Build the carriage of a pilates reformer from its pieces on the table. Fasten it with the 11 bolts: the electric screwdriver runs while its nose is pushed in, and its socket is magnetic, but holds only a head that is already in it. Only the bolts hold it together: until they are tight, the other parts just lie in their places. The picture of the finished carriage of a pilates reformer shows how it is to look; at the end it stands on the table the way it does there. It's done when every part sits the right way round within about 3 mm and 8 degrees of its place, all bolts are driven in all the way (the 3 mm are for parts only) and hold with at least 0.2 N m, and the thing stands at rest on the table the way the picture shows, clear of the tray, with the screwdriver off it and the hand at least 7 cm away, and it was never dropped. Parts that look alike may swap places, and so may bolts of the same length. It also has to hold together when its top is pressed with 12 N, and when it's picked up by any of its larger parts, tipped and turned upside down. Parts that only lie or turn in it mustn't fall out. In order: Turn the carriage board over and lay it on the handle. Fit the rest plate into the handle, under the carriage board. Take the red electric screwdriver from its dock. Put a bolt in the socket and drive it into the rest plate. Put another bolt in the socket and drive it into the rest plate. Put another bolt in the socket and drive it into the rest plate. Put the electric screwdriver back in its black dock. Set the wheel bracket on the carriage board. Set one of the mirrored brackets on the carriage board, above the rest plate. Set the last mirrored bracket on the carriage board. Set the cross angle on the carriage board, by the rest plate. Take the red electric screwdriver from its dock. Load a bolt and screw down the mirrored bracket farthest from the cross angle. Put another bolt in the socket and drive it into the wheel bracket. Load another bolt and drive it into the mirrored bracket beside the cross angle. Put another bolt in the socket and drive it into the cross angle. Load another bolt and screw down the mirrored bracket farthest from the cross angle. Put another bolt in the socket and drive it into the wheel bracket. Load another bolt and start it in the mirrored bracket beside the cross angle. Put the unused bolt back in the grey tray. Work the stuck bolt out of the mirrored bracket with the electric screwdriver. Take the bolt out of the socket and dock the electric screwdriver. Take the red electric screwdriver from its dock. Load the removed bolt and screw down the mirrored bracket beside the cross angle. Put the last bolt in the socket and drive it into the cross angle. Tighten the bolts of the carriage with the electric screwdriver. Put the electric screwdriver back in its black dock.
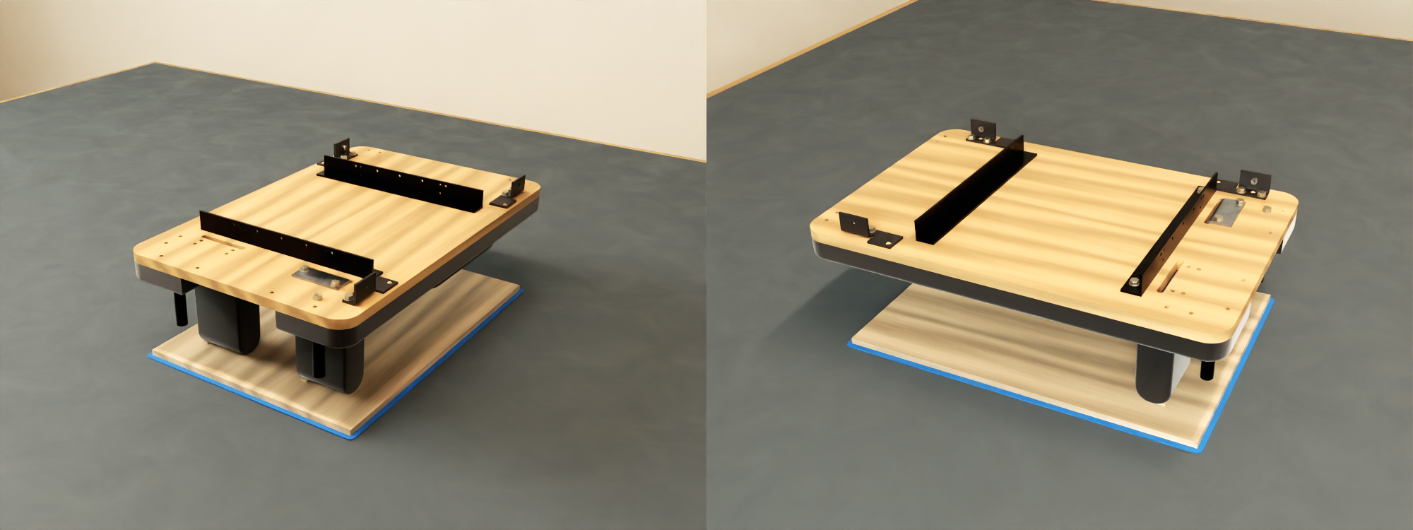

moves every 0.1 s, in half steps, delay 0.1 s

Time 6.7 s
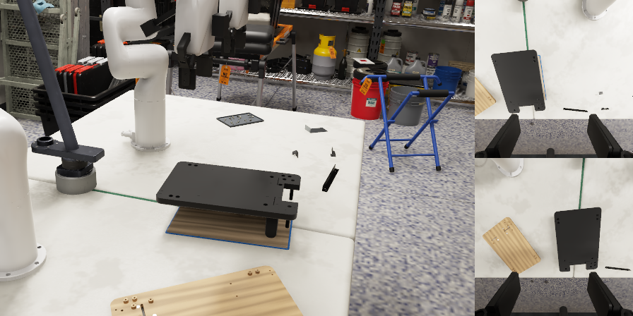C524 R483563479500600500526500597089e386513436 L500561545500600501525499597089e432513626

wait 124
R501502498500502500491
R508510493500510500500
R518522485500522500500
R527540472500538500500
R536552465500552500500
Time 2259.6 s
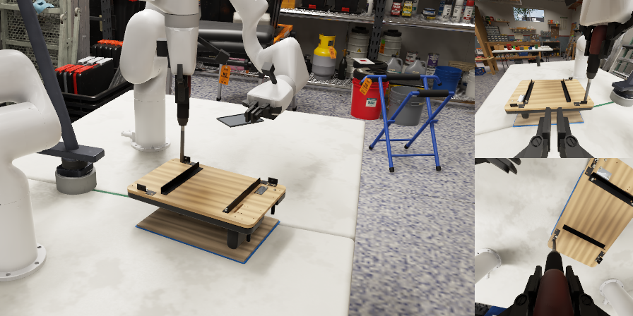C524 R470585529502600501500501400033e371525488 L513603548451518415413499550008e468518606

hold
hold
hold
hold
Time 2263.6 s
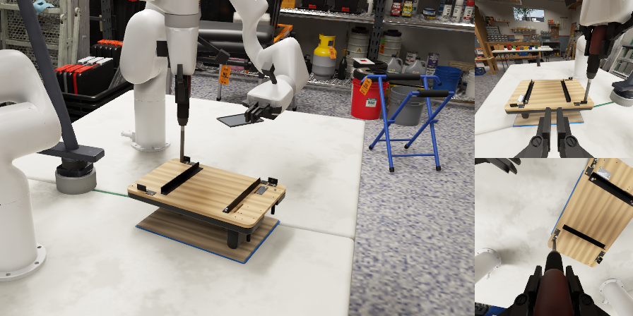C524 R470585529502600501500501400033e371525488 L513603548451518415413499550008e468518606

hold
hold
hold
hold
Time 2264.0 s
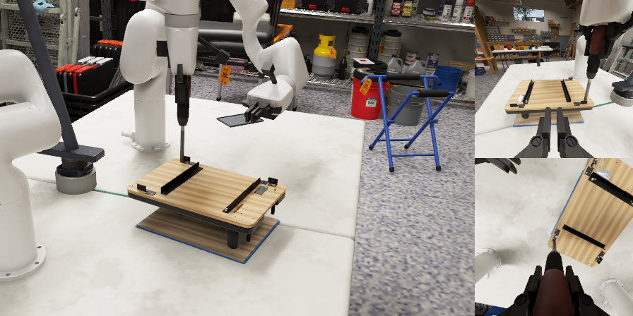C524 R470585529502600501500501400033e371525488 L513603548451518415413499550008e468518606

hold
hold
hold
hold
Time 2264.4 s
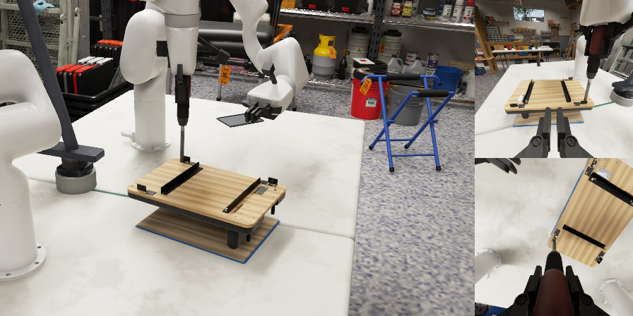C524 R470585529502600501500501400033e371525488 L513603548451518415413499550008e468518606

hold
hold
R500496500
R500494500
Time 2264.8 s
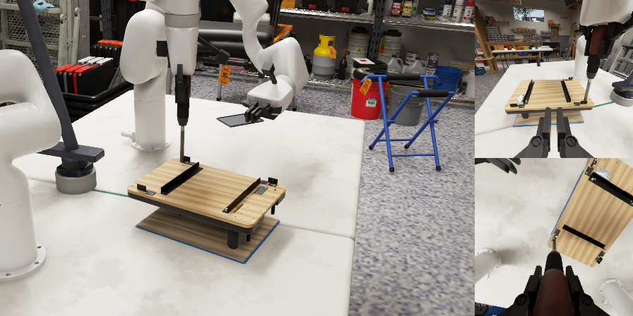C524 R470585529502600501500501400033e371525488 L513603548451518415413499550008e468518606

R500490500
R500486500
R498484499
R498486499
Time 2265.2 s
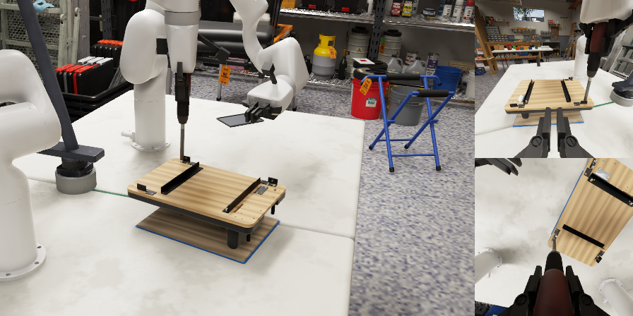C524 R470583529502600501500501400033e371525488 L513603548451518415413499550008e468518606

R500490500
hold
R500496500
hold
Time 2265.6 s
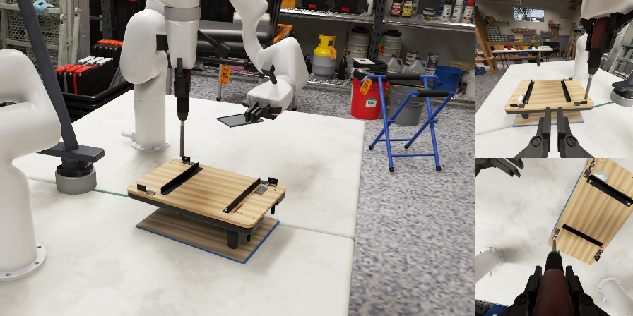C524 R470582529502600501500501400033e371525487 L513603548451518415413499550008e468518606

hold
hold
hold
hold
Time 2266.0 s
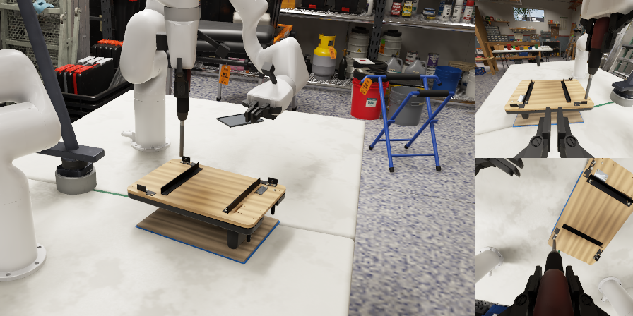C524 R470582529502600501500501400033e371525487 L513603548451518415413499550008e468518606

hold
hold
hold
hold
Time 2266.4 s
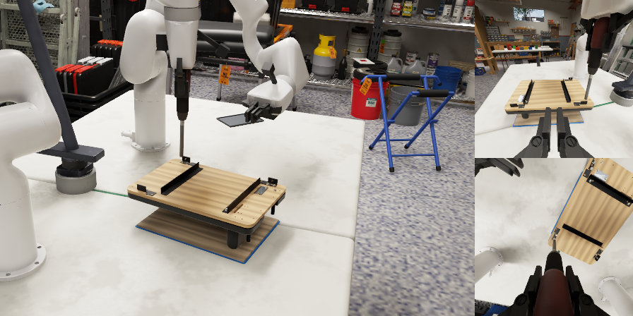C524 R470582529502600501500501400033e371525487 L513603548451518415413499550008e468518606

hold
hold
hold
hold
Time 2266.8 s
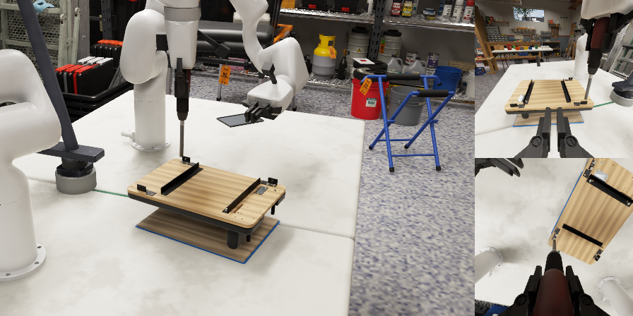C524 R470582529502600501500501400033e371525487 L513603548451518415413499550008e468518606

hold
hold
R503492499
R504484498
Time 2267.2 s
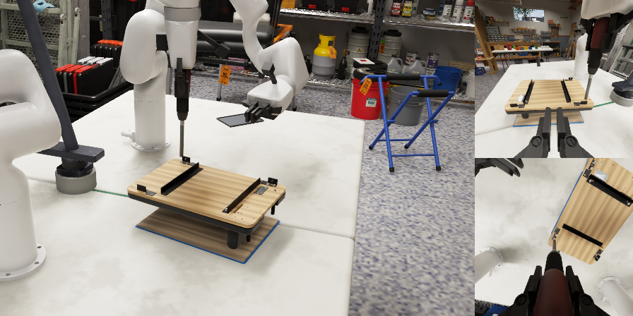C524 R470581529502600501500501400033e371525487 L513603548451518415413499550008e468518606

R507480495
R510482494e504502505
R511490493
R510496494
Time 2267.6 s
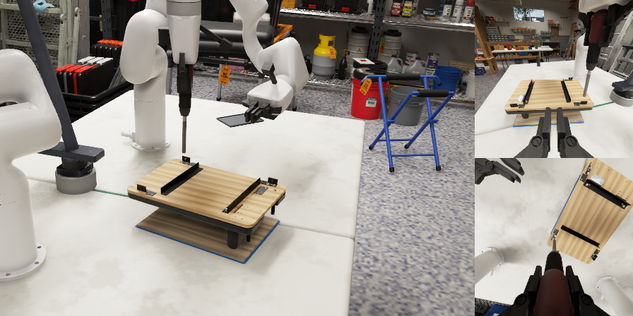C524 R472578527502600501500501400033e373525488 L513603548451518415413499550008e468518606

R508502493498500499500
R504506498
R500508500
hold
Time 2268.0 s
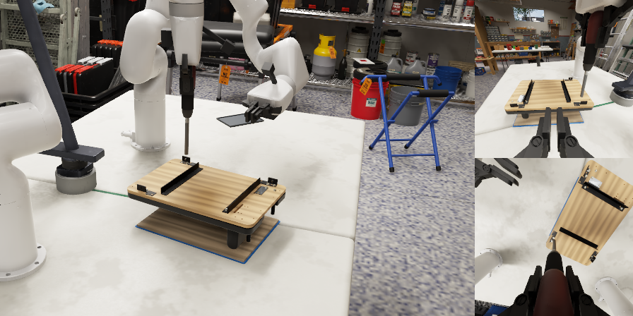C524 R473580527502600500500500400033e373525488 L513603548451518415413499550008e468518606

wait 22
R500500500
R499502502
R501506503
R502510504
